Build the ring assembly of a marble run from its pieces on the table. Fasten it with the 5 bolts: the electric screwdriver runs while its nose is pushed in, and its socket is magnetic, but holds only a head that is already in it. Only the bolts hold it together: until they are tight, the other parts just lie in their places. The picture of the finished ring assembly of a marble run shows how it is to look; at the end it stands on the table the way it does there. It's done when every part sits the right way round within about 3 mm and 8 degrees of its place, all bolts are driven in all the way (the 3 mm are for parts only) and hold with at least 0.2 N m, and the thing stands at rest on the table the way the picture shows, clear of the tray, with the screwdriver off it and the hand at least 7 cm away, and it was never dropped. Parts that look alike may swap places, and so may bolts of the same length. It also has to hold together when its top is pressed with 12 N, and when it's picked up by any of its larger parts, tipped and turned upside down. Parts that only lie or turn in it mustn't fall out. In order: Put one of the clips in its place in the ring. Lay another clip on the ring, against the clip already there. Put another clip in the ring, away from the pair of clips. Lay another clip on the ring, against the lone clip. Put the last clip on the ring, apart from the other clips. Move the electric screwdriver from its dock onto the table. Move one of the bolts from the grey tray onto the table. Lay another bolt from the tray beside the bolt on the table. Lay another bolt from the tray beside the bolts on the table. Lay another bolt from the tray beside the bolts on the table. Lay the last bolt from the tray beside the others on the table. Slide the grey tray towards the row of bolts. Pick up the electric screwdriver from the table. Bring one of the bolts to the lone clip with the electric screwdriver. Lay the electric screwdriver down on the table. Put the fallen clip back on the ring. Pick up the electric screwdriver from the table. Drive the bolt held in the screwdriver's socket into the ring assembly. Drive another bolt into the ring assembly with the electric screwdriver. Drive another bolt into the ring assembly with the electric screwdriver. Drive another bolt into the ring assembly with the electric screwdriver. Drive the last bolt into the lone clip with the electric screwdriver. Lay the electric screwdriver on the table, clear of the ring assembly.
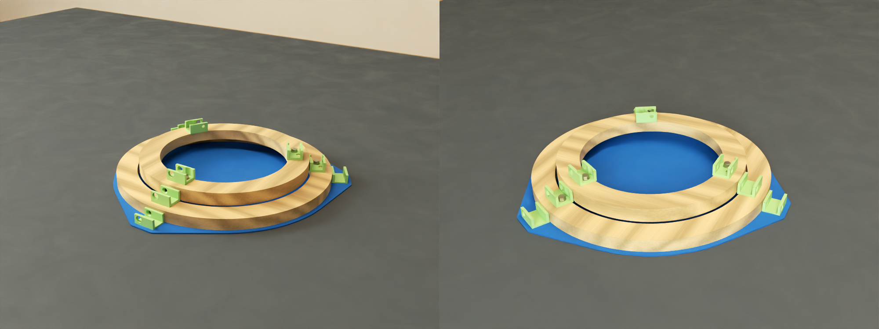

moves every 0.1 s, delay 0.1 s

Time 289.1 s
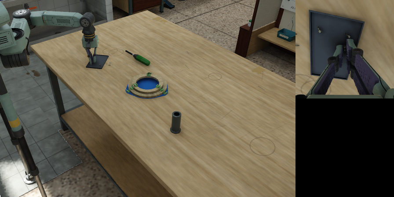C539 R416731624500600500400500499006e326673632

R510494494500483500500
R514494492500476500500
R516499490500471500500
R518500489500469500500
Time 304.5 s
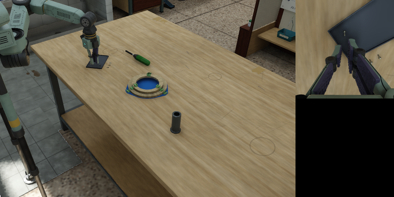C539 R418727614500600500568500573012e330651629

R491511508
R493510506
R495509504
R498506502
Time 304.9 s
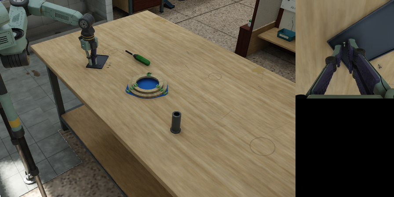C539 R415731616500600500568500574012e327653629

R500504501
R500502500
hold
hold
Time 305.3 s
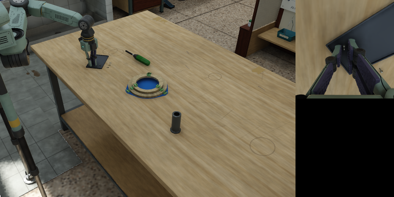C539 R415732616500600500568500574012e327654629

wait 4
R500501500
R500501500500500500488
hold
hold
hold
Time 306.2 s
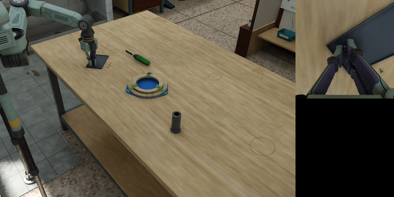C539 R415733616500600500568500574007e327654629

hold
hold
hold
hold
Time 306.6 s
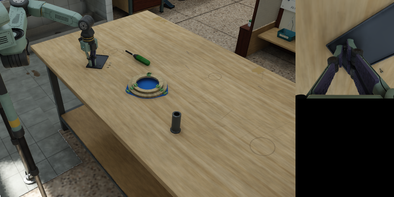C539 R415733616500600500568500574006e327654629

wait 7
R500499500
R500496500
R501494500500505500500
R504493502500511500500
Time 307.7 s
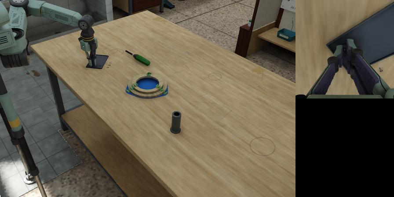C539 R415731616500600500569500572006e327653629

R507494504500520500500
R510496506500527500500
R511499506500532500500
R513500507500534500500
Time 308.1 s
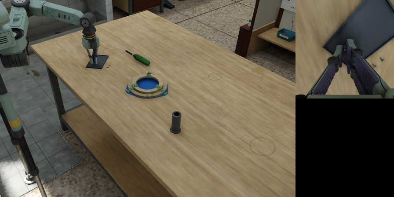C539 R419730619500600499592500538006e330655630

R513500507501535500500e512512505
R514500507501536500500
R513501506500536500500
R512501506500535500500
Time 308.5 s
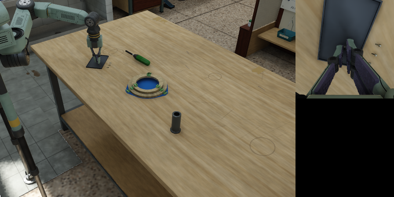C539 R424730621500600500600500495006e335659632

R512500506500535499500
R512498506500535499500
R512498506501535500500
R513500506501536500500
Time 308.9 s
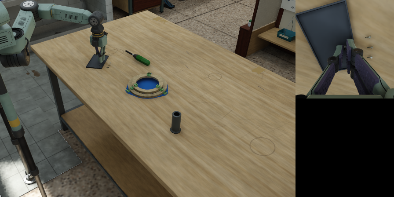C539 R429729624500600500585500448006e339662633

R514501506500536500500
R513500506500535500500
R512499506500535500500
R512499506500536500500
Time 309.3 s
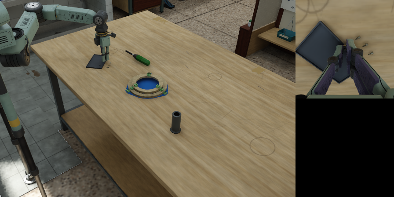C539 R434729626500600500549500413006e344664633

R513500507500535500500
R513501507500535499500
R511502506500532499500
R509504505501527500500
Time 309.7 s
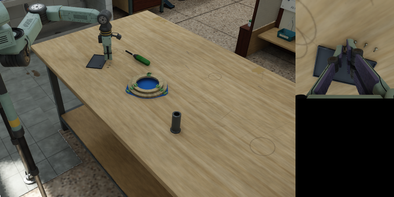C539 R439730629500600499502499400006e349666633

R506507503501519500500
R504509501500512500500
R501508500
R501505500
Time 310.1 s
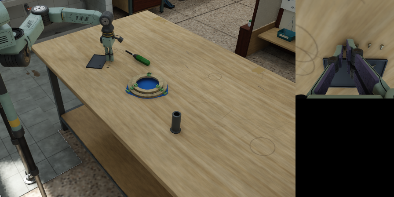C539 R441733629500600500482500402006e351668634

hold
hold
R500500500
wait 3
R500500500500501500515
R500500500500501500506
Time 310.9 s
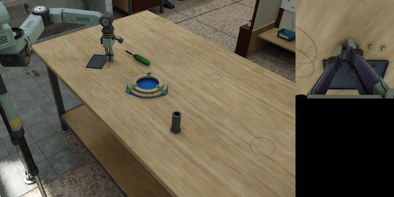C539 R441733630500600500483500401006e351669634

R500500500500500500500
hold
hold
hold
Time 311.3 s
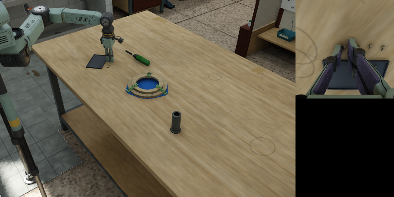C539 R441733630500600500482500402012e351669634

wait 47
R500498500
R499495500500501500500
R497492499500505500500e497500500
R494491498500511500500
R488491496500518500500
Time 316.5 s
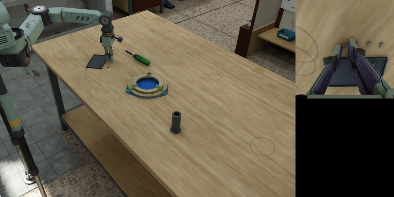C539 R440731629500600500475500403012e349668634

R484491494500524500500
R481493492500528500500
R481495491500529500500
R481495492500529501500
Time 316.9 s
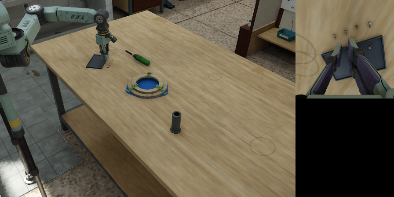C539 R433728626501600500442501419012e342667634

R481495492500530501500
R482496493500528500500
R484497493499525500500
R489497495499518501500
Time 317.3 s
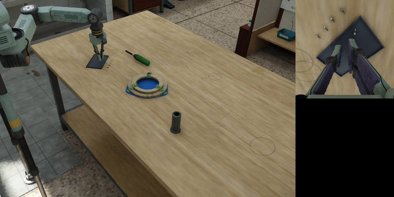C539 R426726623501600500415501447012e335668633

R493498497500511501500
R496499499500505500500
hold
hold
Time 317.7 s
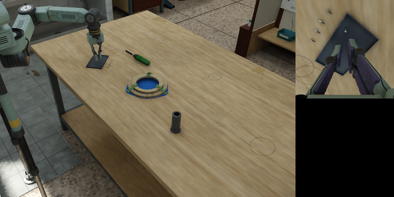C539 R424725622501600500410501457012e333668633

hold
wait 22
R501502498
R502504495
R503507491500499500500
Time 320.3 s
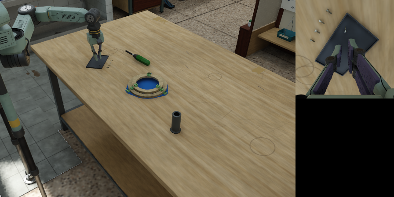C539 R424726622500600500410500456012e334668633

R505509489500498500500
R505511489500497500500
R504511491
R502510494500499500500
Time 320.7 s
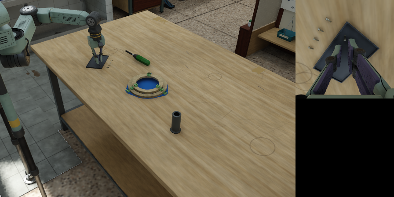C539 R426729618500600500411500454012e336669634

R501508497
R501505499
R500503500
hold
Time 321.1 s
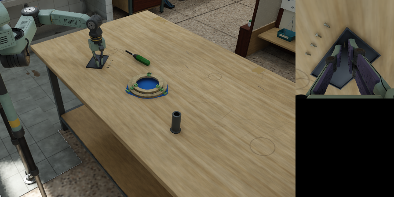C539 R426732617500600500412500453012e337670634

R500501500
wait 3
R500500500500499500488
hold
R500500500500500500500
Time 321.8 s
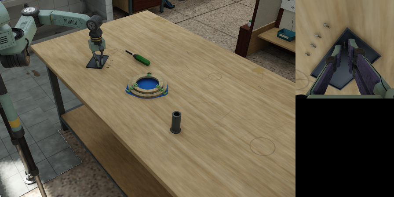C539 R426733617500600500412500453010e337671634

hold
hold
hold
hold
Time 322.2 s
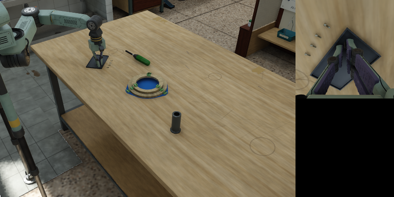C539 R426733617500600500412500453006e337671634

hold
hold
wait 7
R500498500
R501495500500498500500
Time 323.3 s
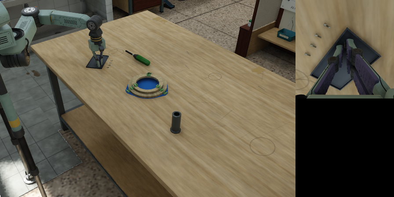C539 R426732616500600500412500453006e337670634

R502493501500492500500
R502493503500486500500
R504495504500477500500
R505497505500470500500
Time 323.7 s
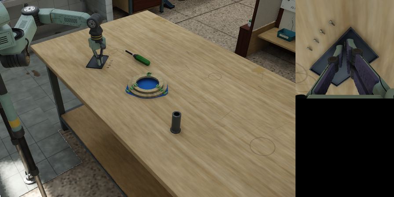C539 R427730618500600500423500437006e338668634

R506499506500466500500e506499500
R506499506500464500500
R506499505500464500500
R506499506500464500500
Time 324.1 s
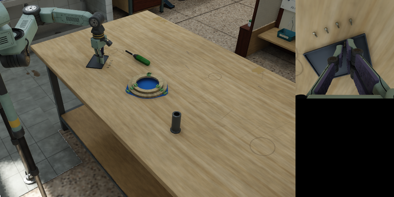C539 R430729620500600500462500407006e340667634

R506500505500465500500
R506501505500464500500
R506500506500463500500
R506500507500463500500
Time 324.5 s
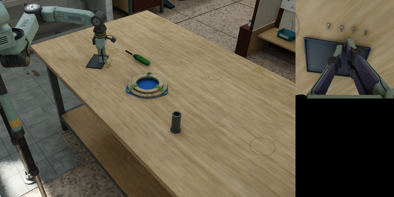C539 R432729622500600500512500401006e342665633

R507499507501464500500
R507500506501464500500
R506500506500463500500e505499500
R505500507500464499500
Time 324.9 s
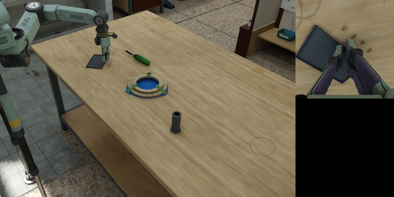C539 R435729625500600500560500420006e345664633

R505499507500464499500
R506499507500464500500
R506500506500463500500
R507501506500463500500
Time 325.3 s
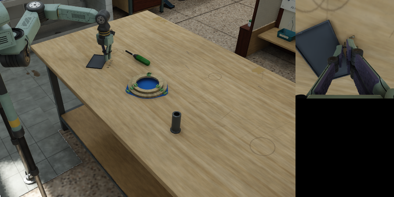C539 R437729628500600500591500460006e347662633

R507501505500463500500
R506500506500464500500
R506500506500464500500
R506500506500464500500
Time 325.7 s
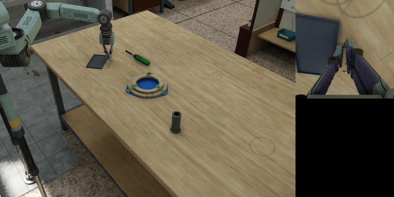C539 R440729630500600500599500511006e349660632

R506500505500464500500
R505500505500463500500e506498499
R505500506500464500500
R506500506500464500500
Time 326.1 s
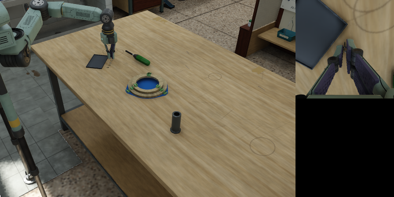C539 R442729632500600499581500558006e352659632

R507499507501464500500
R507500506501464500500
R506502505500467500500
R504505504500474500500
